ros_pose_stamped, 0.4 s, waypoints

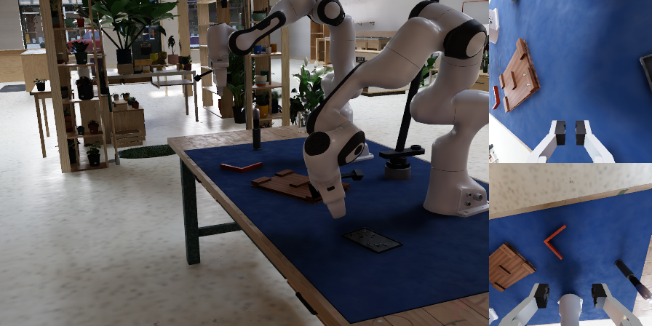R 591 -454 330, 0 0 -100, -17 -99 0, 50. L 483 349 95, -41 -52 -75, 4 81 -59, 11. Camera 1181 1678 610, -30 -92 -26, -95 32 -3
right_pose: {position: {x: 0.5910, y: -0.4542, z: 0.3299}, orientation: {x: -0.996, y: 0.084, z: 0.000, w: 0.001}}
right_gripper: {position: 0.0501}
left_pose: {position: {x: 0.4827, y: 0.3488, z: 0.0951}, orientation: {x: -0.085, y: -0.930, z: 0.299, w: 0.194}}
left_gripper: {position: 0.0115}

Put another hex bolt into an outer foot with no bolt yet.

left_pose: {position: {x: 0.4828, y: 0.4084, z: 0.0794}, orientation: {x: 0.142, y: -0.920, z: 0.232, w: 0.281}}
